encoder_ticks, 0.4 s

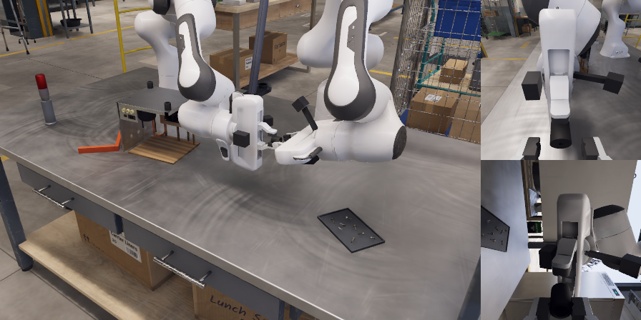R joints 56 51 -1 82 133 55 -57, 459 371 955, -4 100 1, 0 -1 100, 19. L joints -27 15 -4 135 56 93 25, 458 406 957, 0 -96 -27, -100 0 0, 38. Camera 1266 853 1408, -71 -51 -48, -58 81 0
2687,2626,2036,2985,3564,2674,1396,19,1735,2215,2000,3583,2684,3102,2335,38

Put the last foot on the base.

2676,2475,2018,3140,3475,2622,1456,0,1720,2205,1984,3559,2636,3088,2260,10
